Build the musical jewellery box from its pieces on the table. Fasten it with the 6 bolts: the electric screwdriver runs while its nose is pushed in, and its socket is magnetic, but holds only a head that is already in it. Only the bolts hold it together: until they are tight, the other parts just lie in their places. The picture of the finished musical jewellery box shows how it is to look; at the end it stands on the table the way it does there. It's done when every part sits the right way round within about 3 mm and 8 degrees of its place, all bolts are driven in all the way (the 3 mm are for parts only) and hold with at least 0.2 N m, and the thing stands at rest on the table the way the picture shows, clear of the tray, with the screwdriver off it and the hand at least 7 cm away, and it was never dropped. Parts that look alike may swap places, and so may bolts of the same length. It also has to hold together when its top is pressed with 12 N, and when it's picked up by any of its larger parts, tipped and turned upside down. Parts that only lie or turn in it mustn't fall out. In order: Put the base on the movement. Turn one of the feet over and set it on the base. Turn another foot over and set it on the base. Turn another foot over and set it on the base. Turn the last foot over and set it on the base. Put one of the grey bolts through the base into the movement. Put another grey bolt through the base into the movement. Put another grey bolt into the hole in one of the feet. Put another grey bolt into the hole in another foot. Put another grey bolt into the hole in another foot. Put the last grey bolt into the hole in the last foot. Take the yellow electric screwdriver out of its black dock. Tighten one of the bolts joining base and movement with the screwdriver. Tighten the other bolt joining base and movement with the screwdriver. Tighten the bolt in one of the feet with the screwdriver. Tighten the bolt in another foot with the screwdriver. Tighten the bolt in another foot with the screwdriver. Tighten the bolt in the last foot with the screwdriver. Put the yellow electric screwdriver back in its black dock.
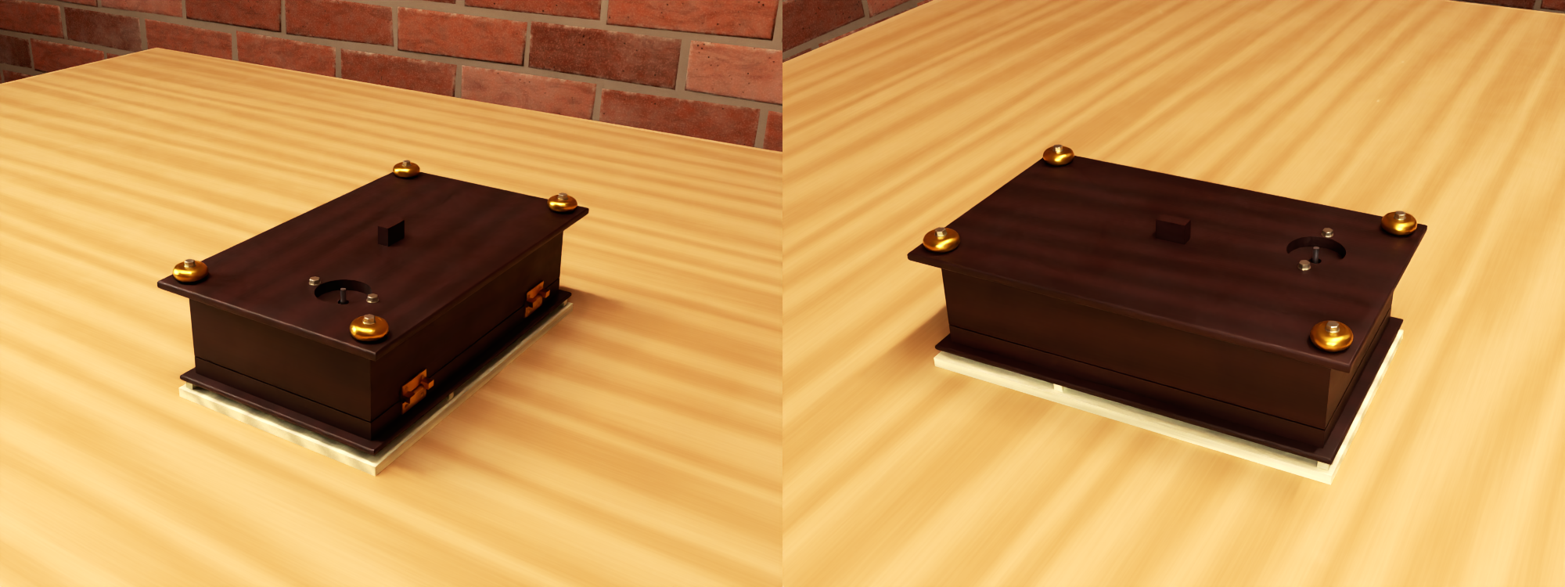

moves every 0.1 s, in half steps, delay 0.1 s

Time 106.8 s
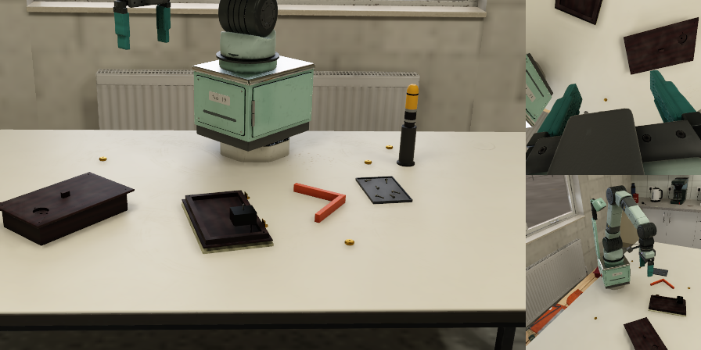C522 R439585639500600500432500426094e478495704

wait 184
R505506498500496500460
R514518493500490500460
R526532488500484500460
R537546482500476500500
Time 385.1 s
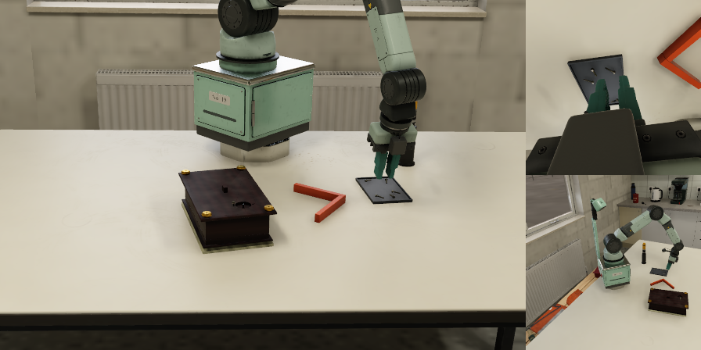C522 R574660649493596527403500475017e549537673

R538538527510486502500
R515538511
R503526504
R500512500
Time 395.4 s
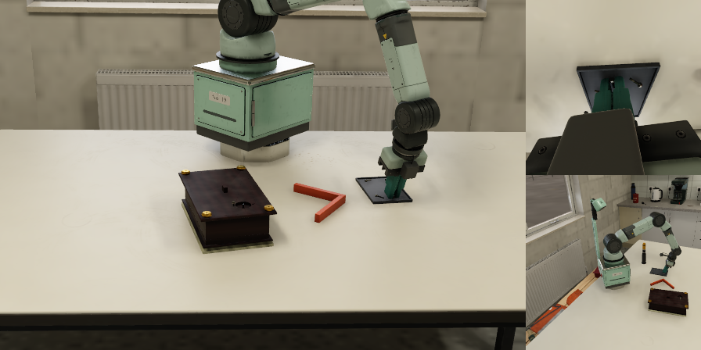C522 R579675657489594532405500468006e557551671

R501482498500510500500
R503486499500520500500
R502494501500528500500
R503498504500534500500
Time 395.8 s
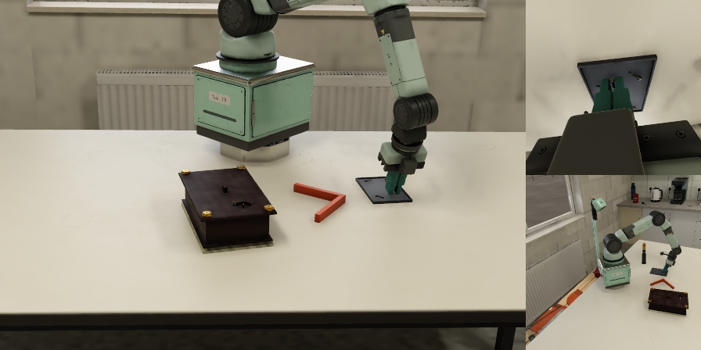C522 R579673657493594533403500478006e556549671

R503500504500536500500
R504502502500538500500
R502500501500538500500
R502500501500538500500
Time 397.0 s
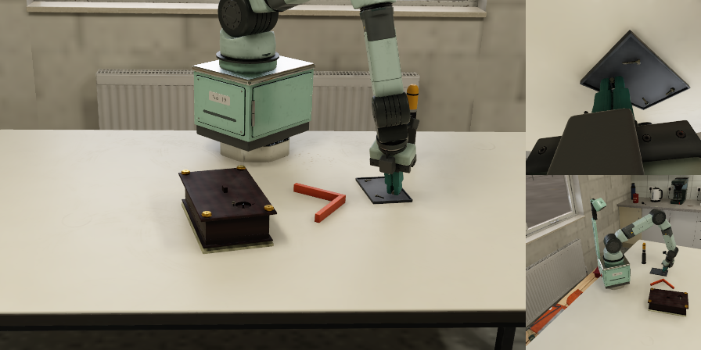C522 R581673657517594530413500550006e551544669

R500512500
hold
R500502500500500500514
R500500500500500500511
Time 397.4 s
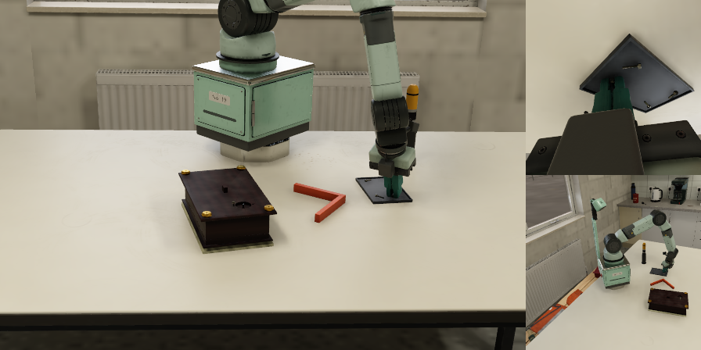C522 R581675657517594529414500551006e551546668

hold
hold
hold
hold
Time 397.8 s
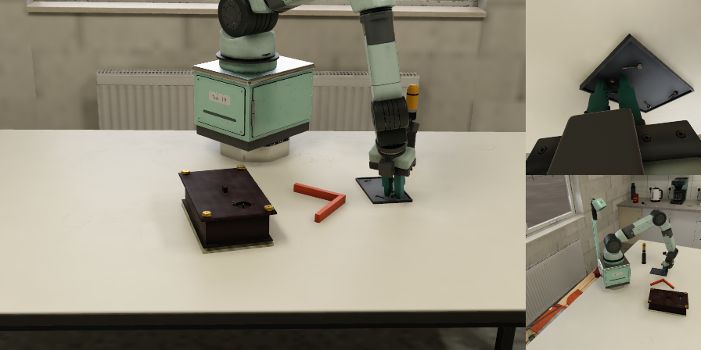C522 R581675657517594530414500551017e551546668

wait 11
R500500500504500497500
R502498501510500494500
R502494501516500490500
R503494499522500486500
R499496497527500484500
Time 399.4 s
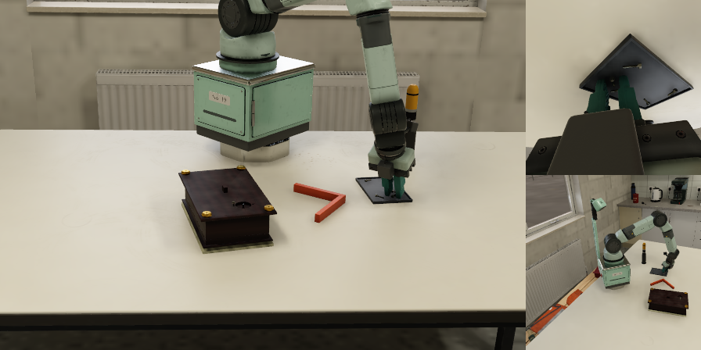C522 R581675657521591535414500551017e548547664

R498498499531500482500
R498496499531500482500
R499496497531500482500
R499496497531500482500
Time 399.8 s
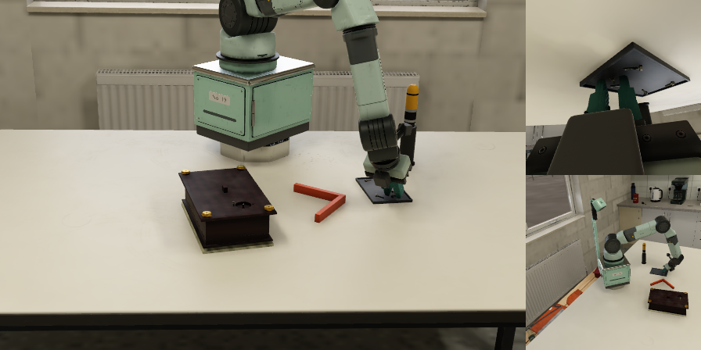C522 R581674657530581551414500551017e540555655

R501498498531500482500
R499498497527500484500
R496498498525500485500
R496498498519500487500
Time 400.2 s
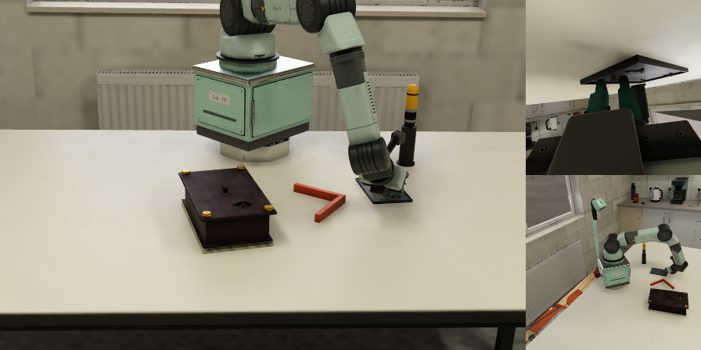C522 R581673656540563567414500551017e533566648

R498498499513502491500
R500498500508502497500
R500500500503500499500
hold
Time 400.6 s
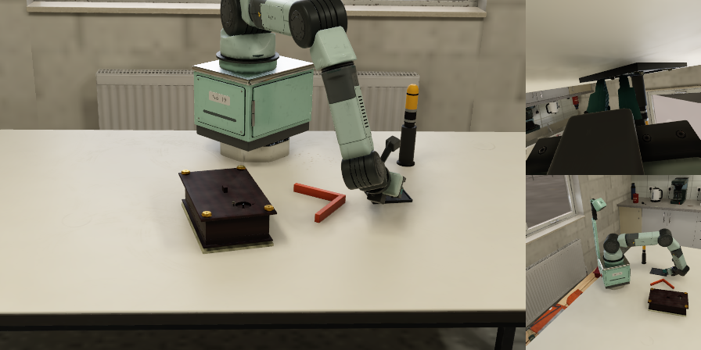C522 R580673656545550574414500552017e530572645

hold
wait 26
R500502500
R500504500500502500500
hold
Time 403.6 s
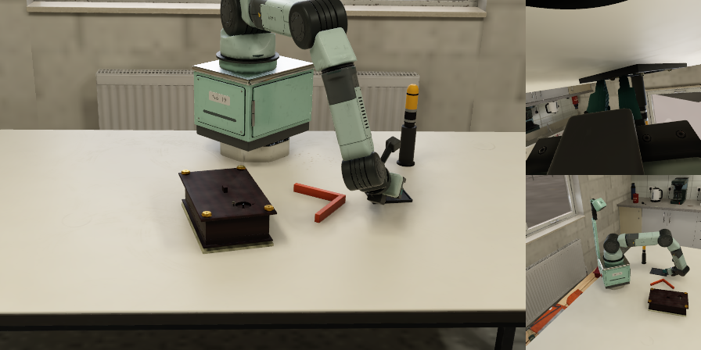C522 R580673656544550574414500551017e530573645

R500502500
R500502500
hold
R500502500
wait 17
R502500501
hold
hold
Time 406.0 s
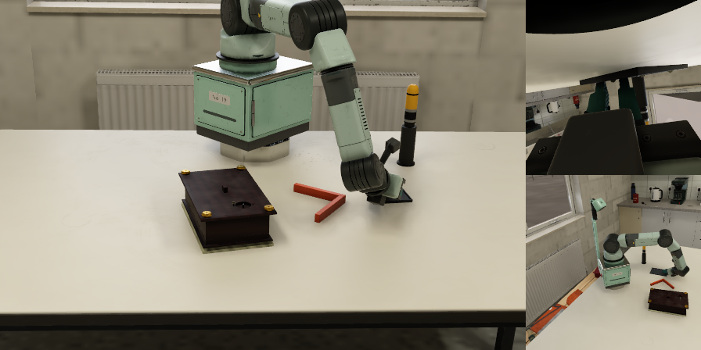C522 R581674656545550574415500552017e530573645

hold
R499500502500500500483
hold
R500500500
hold
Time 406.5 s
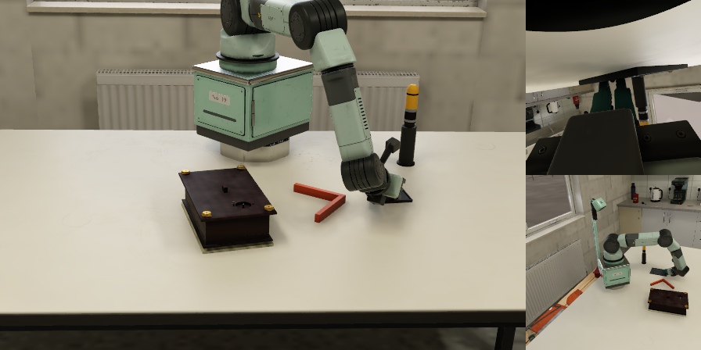C522 R581674656545550574414500552007e530573645

hold
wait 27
R500490500
R498472499
R488460492494502504500
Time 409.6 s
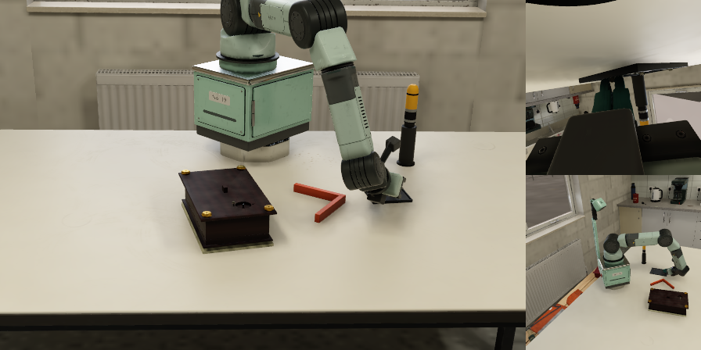C522 R581673656545550574414500552006e530572645

R466462477485504508500
R447470463477504516500
R435476456471504519500
R430480451468504520500
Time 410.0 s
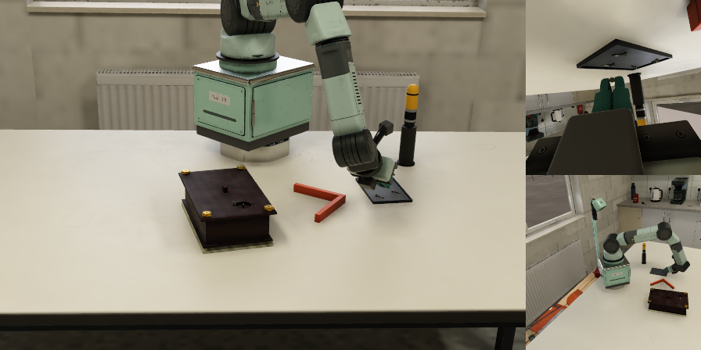C522 R573665651543562566416500554006e527560647

R428480450468504520500
R429480453470504521500
R429480453469504523500
R429480453469506523500
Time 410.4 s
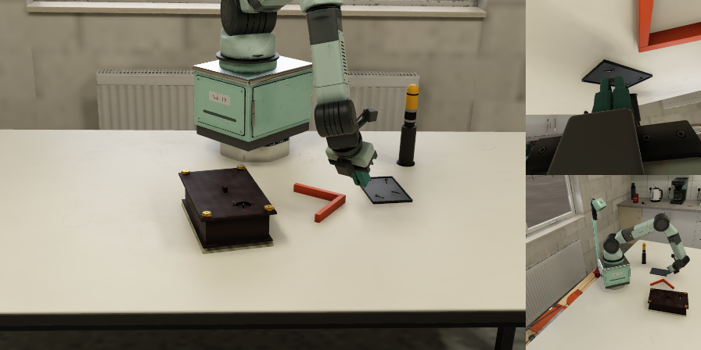C522 R558661641534581548418501557006e525544651

R428480450469506523500
R428480450470504521500
R428478450471504524500
R430478451471504524500
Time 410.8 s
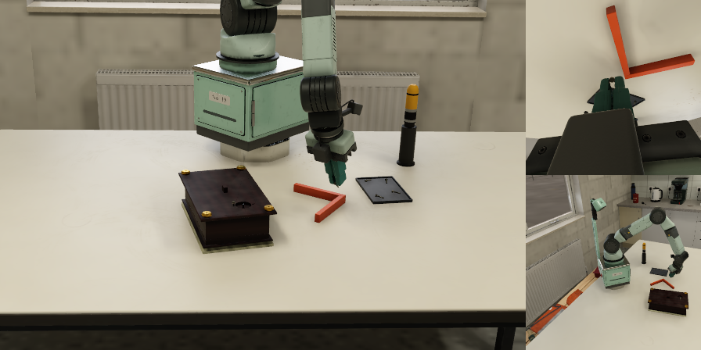C522 R542657630522594527420501560006e524534657

R428480450469506523500
R427480454471506524500
R428478455471504524500
R426478451470504526500
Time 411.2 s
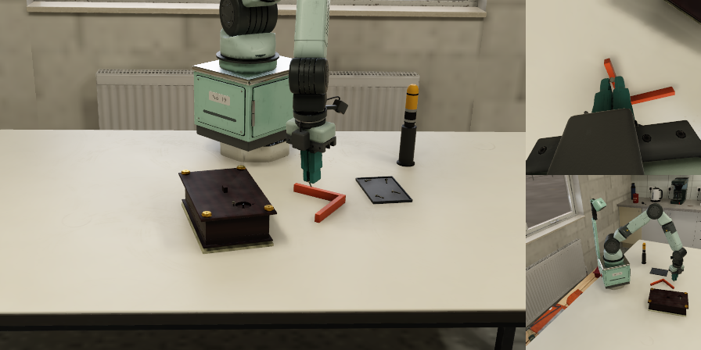C522 R529653621508599508422501563006e525527663

R426478451470506526500
R428478450471506524500
R427478449472504526500
R429482453473504525500
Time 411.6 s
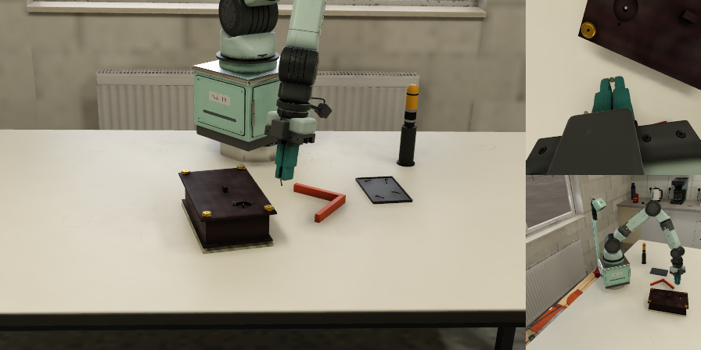C522 R513648611490599487424501565006e529525667

R438492459476504522500
R454504471483504516500
R476520484491502509500
R495522496
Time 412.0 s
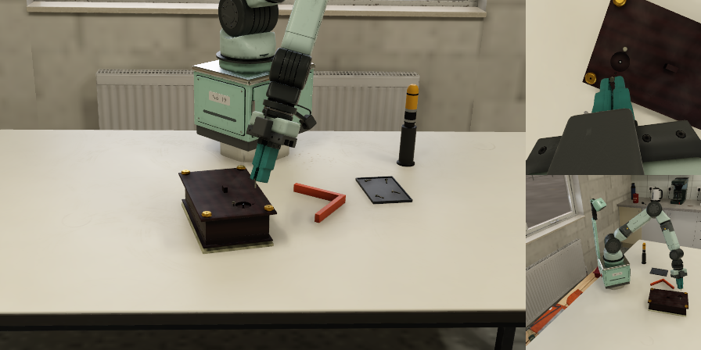C522 R500646602474592471426500568006e534528667

R500516500
hold
hold
hold
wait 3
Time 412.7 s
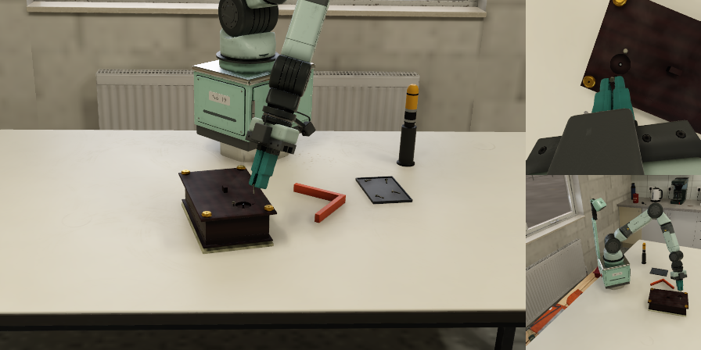C522 R500649602473592471426500568006e534531665

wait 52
R500504500
R497508501
R497510501
R497512501
R499512502
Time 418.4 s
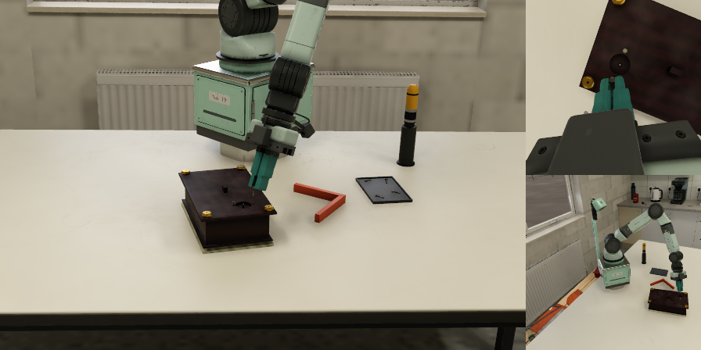C522 R499650602473592471426500568006e534531665

R499512502
R499512502
R497512501
R500508500
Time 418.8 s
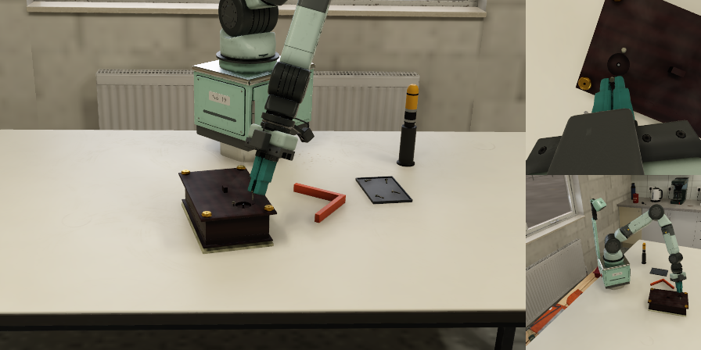C522 R499653602473592471426500568006e534533663

R500506500
R500504500
R500504500
hold
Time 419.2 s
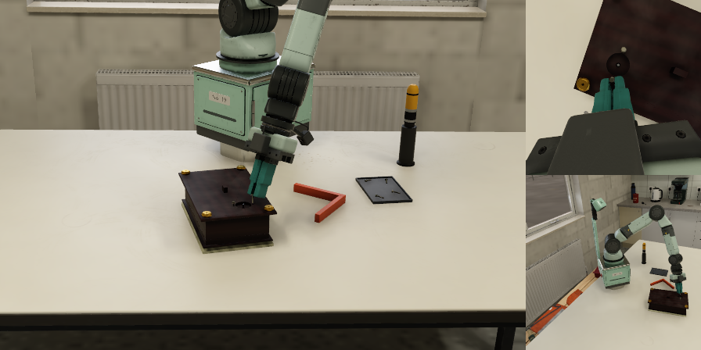C522 R499654602473592471426500568006e534534663

R500502500
R500502500
hold
R500502500
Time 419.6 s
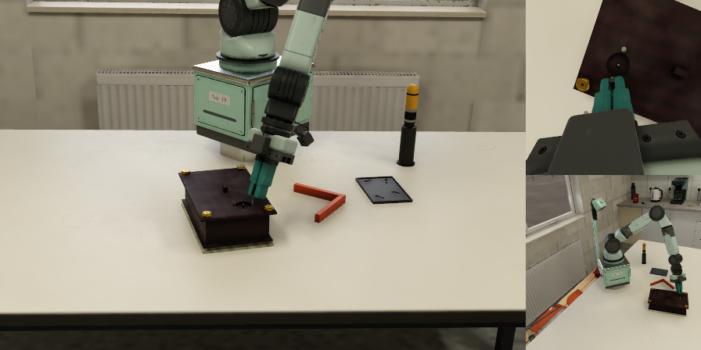C522 R499655602473592471426500568006e534534662

hold
R500504500
R500506500
hold
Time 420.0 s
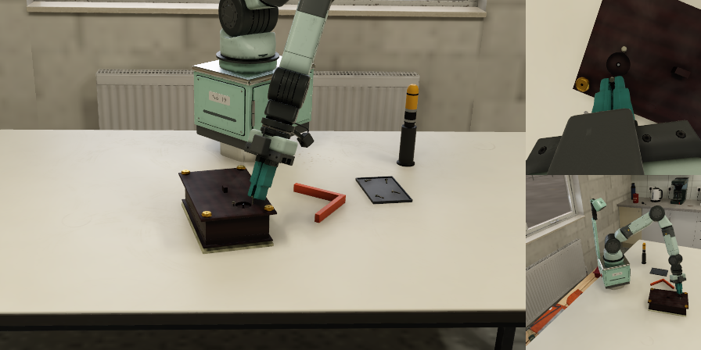C522 R499656602473592471426500568006e534534662

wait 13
R500500500500500500514
R500500500500500500508
hold
hold
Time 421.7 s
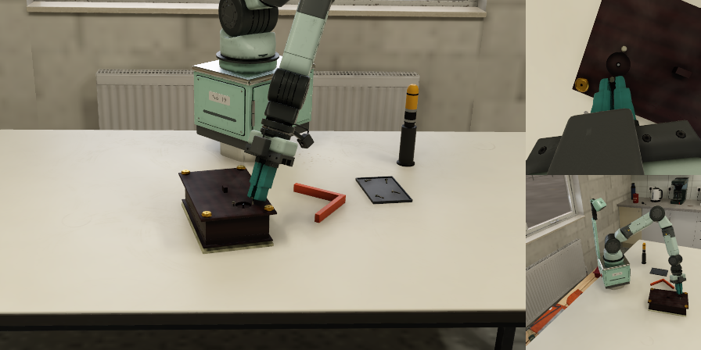C522 R499656602473592471426500568016e534535662

hold
hold
hold
hold
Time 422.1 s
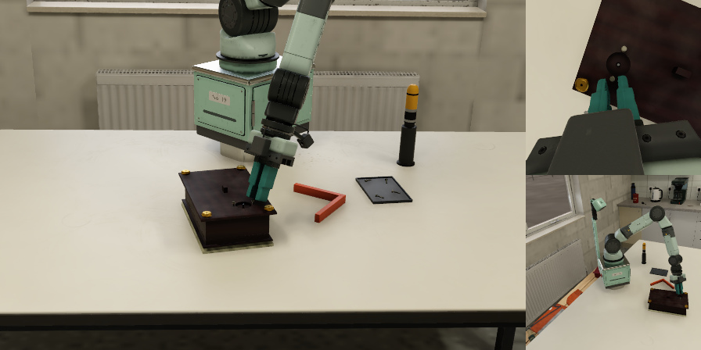C522 R499656602473592471426500568014e534535662

hold
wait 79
R502496501
R506482505500504500500
R517472515501508498503
